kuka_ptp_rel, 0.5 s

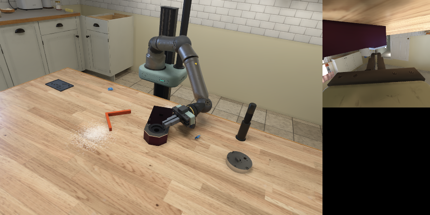R joints -50 69 0 62 -89 75 -50, 665 397 80, 86 -49 -18, 50 87 1, 6. Torso joints 430. Base. Camera 1335 671 617, -77 -35 -53, -46 89 8

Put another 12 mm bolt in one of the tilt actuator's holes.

PTP_REL {A1 -0.06, A2 0.52, A3 -0.01, A4 -0.52, A5 0.05, A6 0.04, A7 0.00}
GRIP(0.0)
